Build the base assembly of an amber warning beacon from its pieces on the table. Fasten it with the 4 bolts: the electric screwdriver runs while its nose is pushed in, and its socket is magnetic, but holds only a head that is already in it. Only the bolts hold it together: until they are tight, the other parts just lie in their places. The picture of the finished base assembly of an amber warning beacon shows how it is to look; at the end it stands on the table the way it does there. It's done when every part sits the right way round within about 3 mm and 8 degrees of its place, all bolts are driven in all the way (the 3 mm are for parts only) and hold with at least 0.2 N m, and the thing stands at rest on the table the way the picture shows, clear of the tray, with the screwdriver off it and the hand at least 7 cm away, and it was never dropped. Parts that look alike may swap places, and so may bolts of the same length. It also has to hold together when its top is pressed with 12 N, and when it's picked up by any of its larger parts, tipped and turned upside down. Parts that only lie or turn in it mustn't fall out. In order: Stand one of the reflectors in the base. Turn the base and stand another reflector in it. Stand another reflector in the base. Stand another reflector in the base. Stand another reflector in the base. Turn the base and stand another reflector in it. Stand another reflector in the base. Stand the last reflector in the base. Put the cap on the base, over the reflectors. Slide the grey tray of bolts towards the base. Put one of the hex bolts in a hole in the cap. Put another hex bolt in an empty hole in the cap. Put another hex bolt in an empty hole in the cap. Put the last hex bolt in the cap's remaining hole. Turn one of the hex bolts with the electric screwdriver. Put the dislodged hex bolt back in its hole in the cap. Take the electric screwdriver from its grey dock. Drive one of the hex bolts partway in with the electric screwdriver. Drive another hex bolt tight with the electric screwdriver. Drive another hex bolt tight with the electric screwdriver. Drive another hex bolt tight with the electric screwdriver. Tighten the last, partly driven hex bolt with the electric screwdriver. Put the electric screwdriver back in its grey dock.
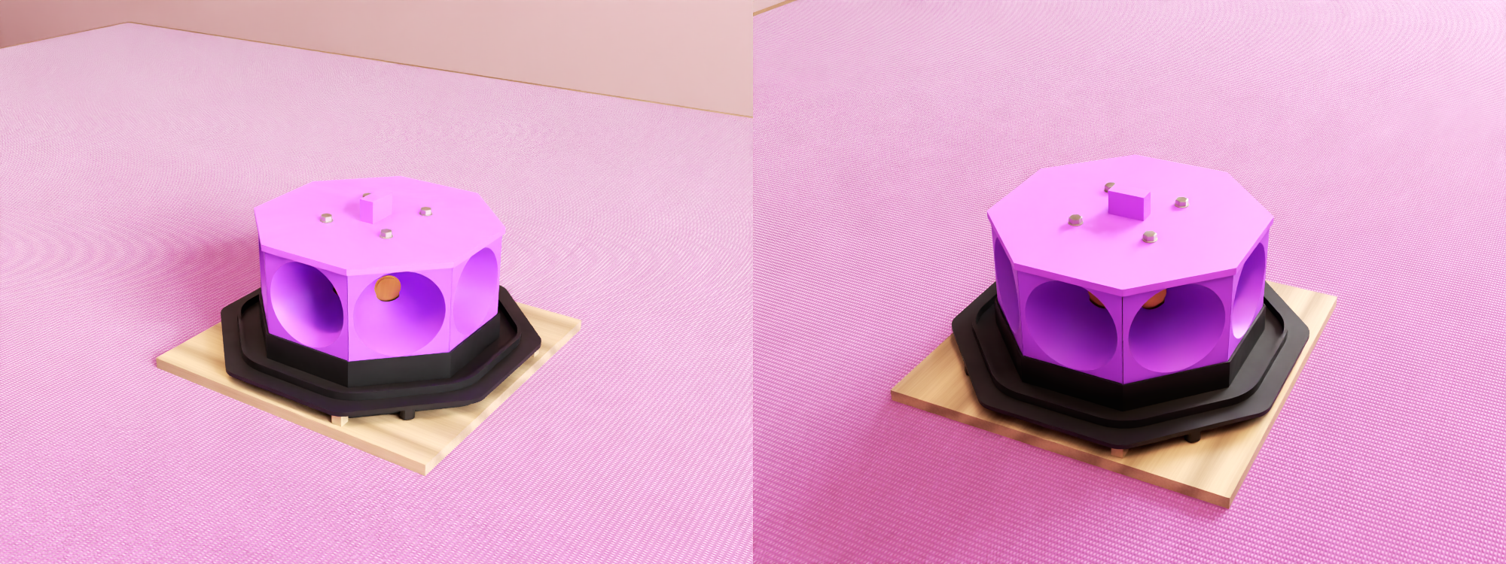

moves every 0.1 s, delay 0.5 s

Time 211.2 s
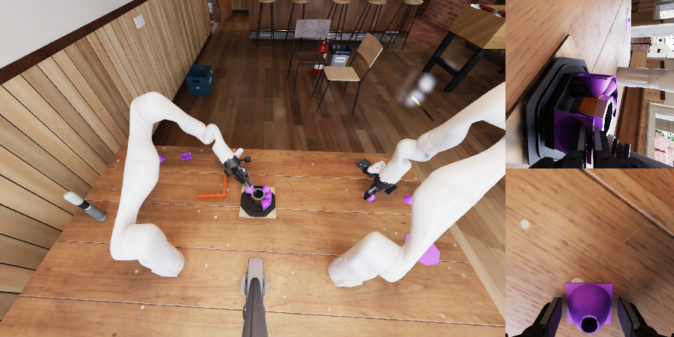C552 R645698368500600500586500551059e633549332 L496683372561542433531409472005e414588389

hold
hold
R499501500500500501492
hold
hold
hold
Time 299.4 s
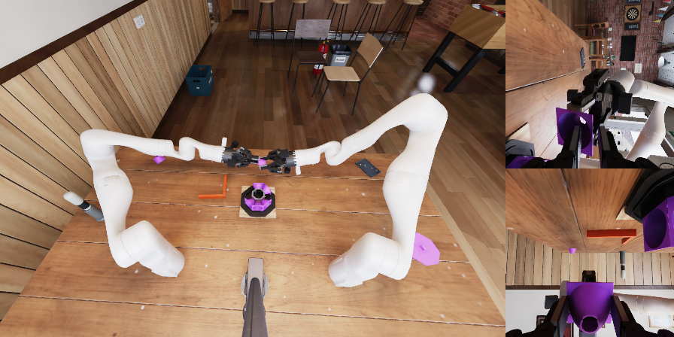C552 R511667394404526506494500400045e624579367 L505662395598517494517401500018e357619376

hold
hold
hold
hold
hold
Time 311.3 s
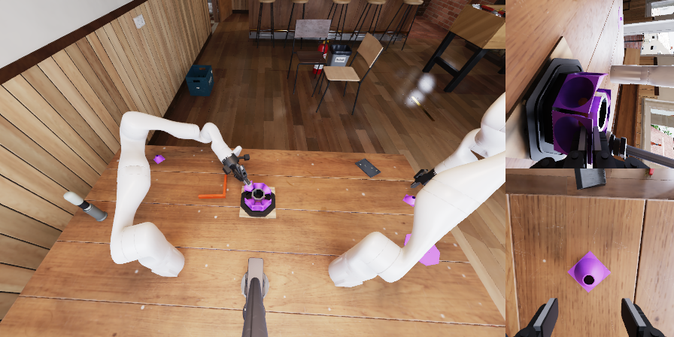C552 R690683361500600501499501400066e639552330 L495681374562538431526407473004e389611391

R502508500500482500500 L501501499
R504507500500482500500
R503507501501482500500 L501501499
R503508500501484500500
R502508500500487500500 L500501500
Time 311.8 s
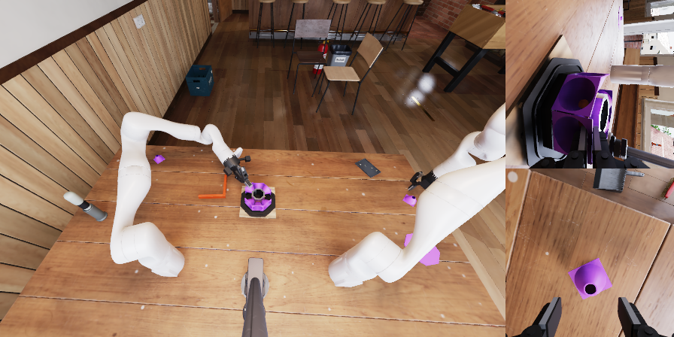C552 R692687361500600500532500405059e643555329 L496682373562537431526407473004e389611391

R501509501500490500500 L500501500
R501509500500495500500 L500502500
R501510498500498500500 L500501500501500501500
R500509500
R500508500 L501500499502500502500
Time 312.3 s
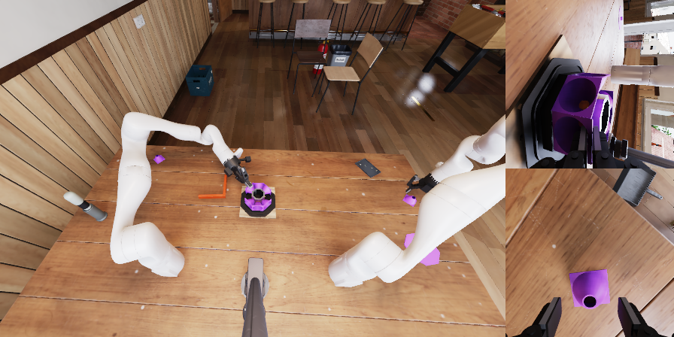C552 R693691361500600501560501420059e648557327 L496682372562537431526407473004e390612391

R500508500
R499506500
R499504500
hold
hold
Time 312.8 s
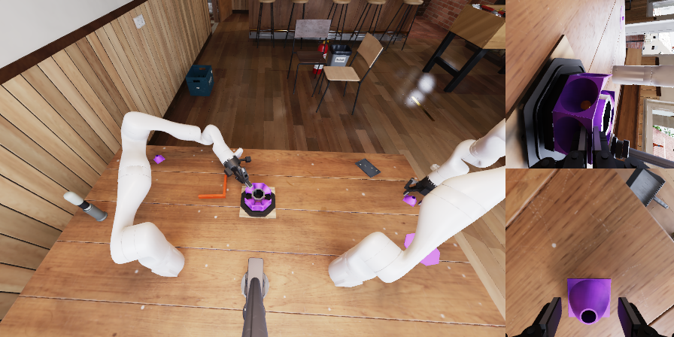C552 R694696362499600500568501427060e651560327 L496683372562538431527408472004e390611391

R500500500500500500483
hold
hold
hold
R499502501500500500491
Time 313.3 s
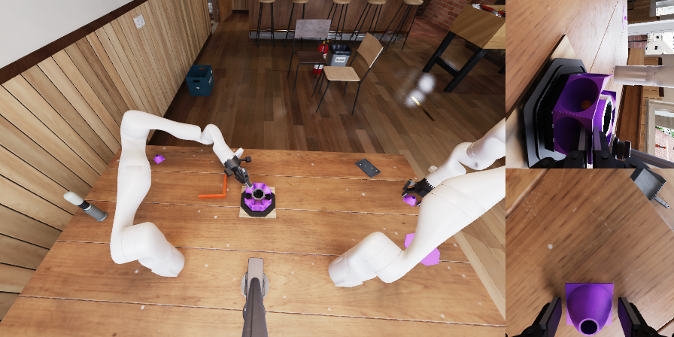C552 R694699362499600500568501427059e652561328 L496683372561540432528408471004e390610391

hold
hold
hold
hold
hold
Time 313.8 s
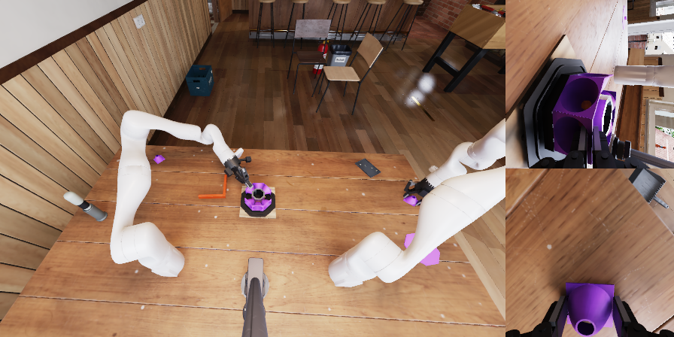C552 R694698361500600500568501427047e652561328 L496683372561540432528408471004e390610391

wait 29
L500500499500500500514
L500500499500500500510
hold
hold
hold
R499499500 L500500501
R499495500 L499500502
R499486501 L497499504
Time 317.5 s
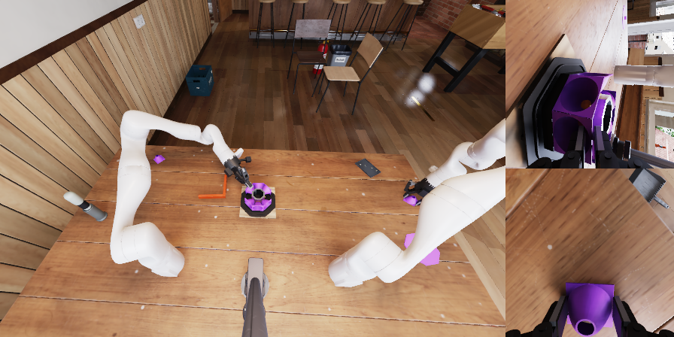C552 R694698362500600501568501427046e652561328 L496683372561540432528408471019e390610391

R499477501500499500500 L494497506
R492475502500496502500 L490494510
R482478503500493504500 L488491514499499501500
R470484505501489507500 L487490516496496504500
R460489507502485509500 L490491513493493507504
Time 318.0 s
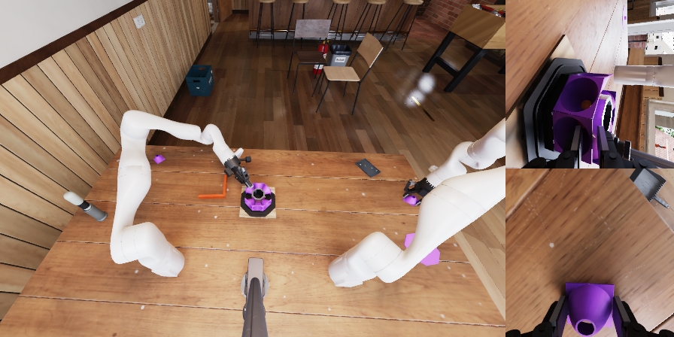C552 R693697362500600500568501427046e651561327 L496683372561540432528408471016e390610391

R453493508502482511500 L494492510489489510500
R451494510503481511500 L498493507485486513500
R451494510504481511500 L499494506482484515500
R451494509505482511500 L500495505481483515500
R451493509505482511500e506501492 L500495504481483514500
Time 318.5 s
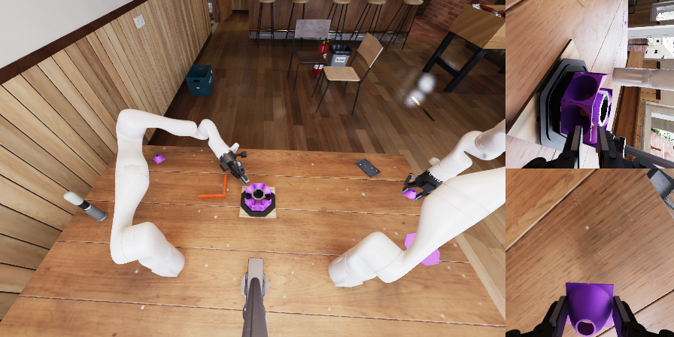C552 R684686363493600501577506436046e646554323 L491679378563540433532409476016e388607390

R451493509506482511500 L500495505481483514500
R451494510507482511500 L500494505480483514503
R450495509508482511500 L500494505480484513503
R450494509508482511500 L500494504479484512496e496489494
R451493508509483511500 L500494505479484512500
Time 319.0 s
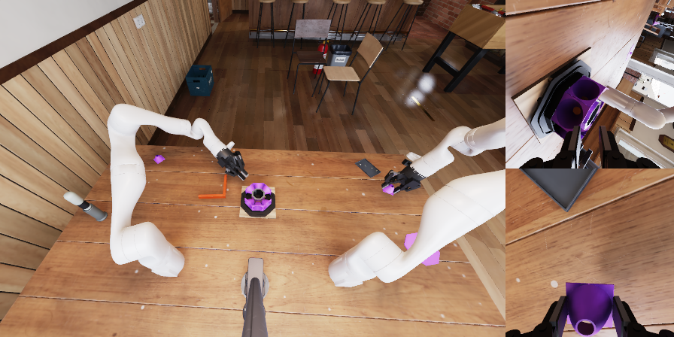C552 R658683369474597502591525467046e646552320 L490676382570538440556418514020e386600388

R451492509510484511500 L499494505478484511500
R450493509510484511500 L500494505478484511500
R450493510511484511500 L500495504478485511500
R451493508511484511500 L501493504478485509500
R452493508512485511500 L500495505477485509500
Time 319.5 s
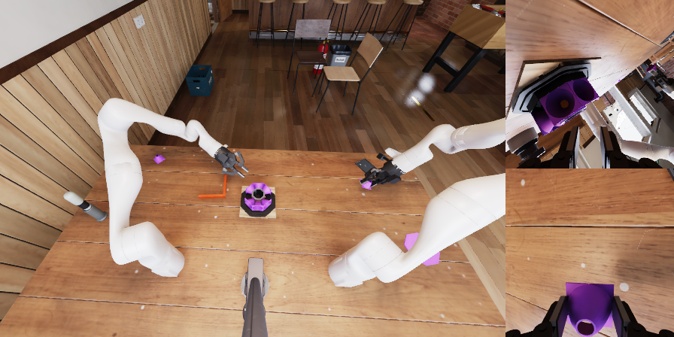C552 R632679374456590502590544502046e649553318 L490673384578535449562447559018e385593385

R451493509513486511500 L499495505476485509500
R451494509514486511500 L500494505476486508500
R451493509514487511500 L500495504476486507500e497494496
R452493509514487511500 L500494505476486506500
R452493509515488510500 L500494505475486506500
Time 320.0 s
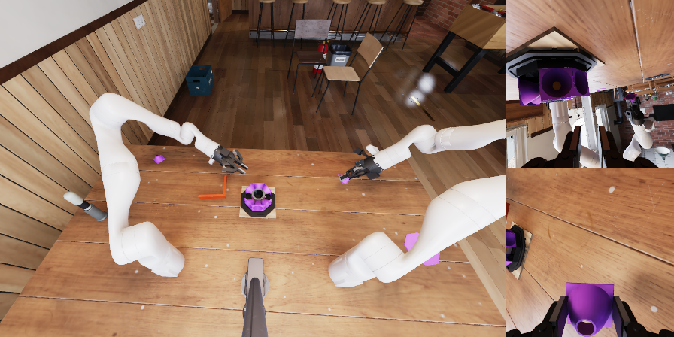C552 R606675378439579503574556537046e653558318 L490669386585532458547489588018e385587382

R452494508516488510500 L500494505475486506500
R452494508516489510500 L500494505475486505500
R452493509516490510500 L500494505475487504500
R451493509517490511500 L500495505474487504500
R450493509518491511500 L500494504474487503500
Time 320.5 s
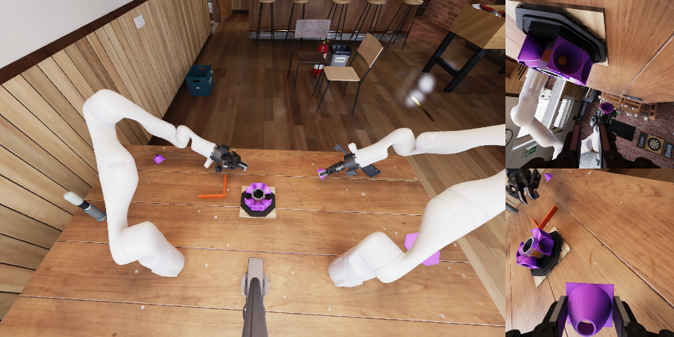C552 R580672383424565504550555567046e661568323 L490666389591528468521536591018e385582380

R451493509518492510500 L500494505474488502500
R450493509518493510500 L500494505474488502500
R451493509518493510500 L500494504474488501500
R452494508517494510500 L501494504474488500500
R455496509516495508500 L501495505475489500500e497499498
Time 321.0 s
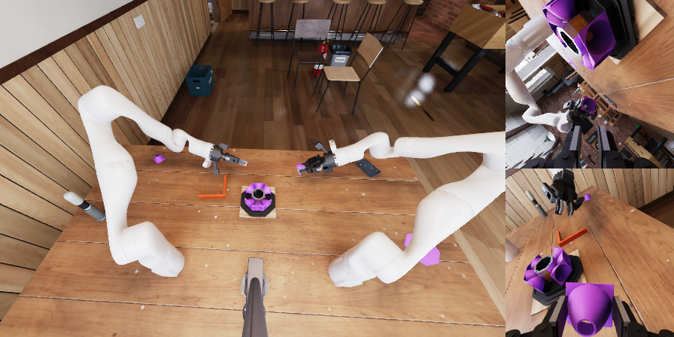C552 R554668388413549504525538589046e667585332 L490663392595524479496575566018e386578378

R460499507512497506500 L506497503480492500500
R465502504507499504500 L511499502485494500500
R472505502503500502500 L517501500492496499500
R476506501501500501500 L519502499497498499500
R484505502 L515503499
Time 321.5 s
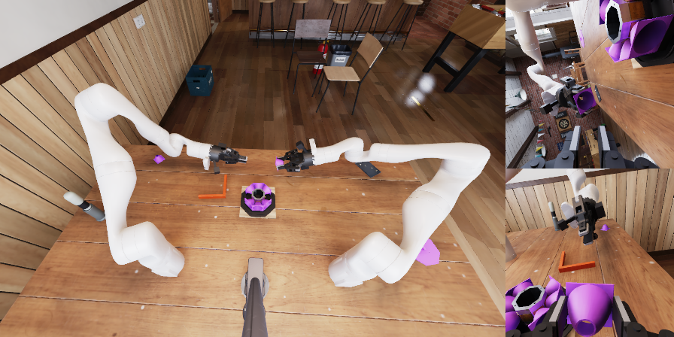C552 R528664392405531504508510599046e667609347 L490660394598519490483596521018e386575376

R490504501 L510502500500500500500
R496502501
hold
L500500500
hold
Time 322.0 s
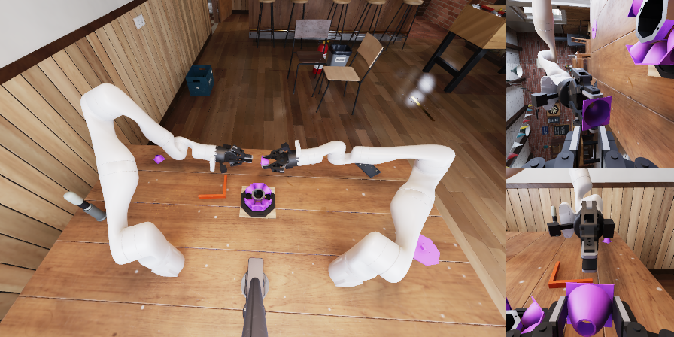C552 R513666394404526505505501600046e659622358 L497660395598517494483599501018e389576378

hold
hold
hold
hold
hold
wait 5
